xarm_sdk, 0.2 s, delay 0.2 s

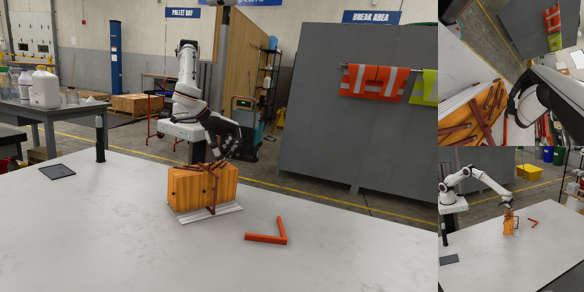R 437 555 174, 2 47 -88, -100 5 0, 0, tips 24 55 154, 26 76 156, 9 62 101, -14 57 89, -30 56 81. Base. Camera 1208 1000 503, -81 -51 -30, -56 82 10
arm.set_servo_cartesian([437.3, 555.2, 174.2, 179.8, 28.3, -93.1])
arm.set_gripper_position(0)
arm.move_thumb(23.9, 54.8, 154.3)
arm.move_index(26.3, 76.5, 156.1)
arm.move_middle(9.4, 62.0, 101.0)
arm.move_ring(-13.9, 57.4, 89.3)
arm.move_little(-29.9, 56.5, 81.2)
base.move(0.0, 0.0, 0.0)

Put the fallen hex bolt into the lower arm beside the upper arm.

arm.set_servo_cartesian([421.6, 548.5, 169.3, 179.8, 28.3, -93.1])
arm.move_thumb(24.1, 55.5, 153.9)
arm.move_index(26.2, 75.9, 155.8)
arm.move_middle(9.3, 61.9, 101.5)
arm.move_ring(-14.0, 57.5, 89.1)
arm.move_little(-29.6, 56.0, 81.6)
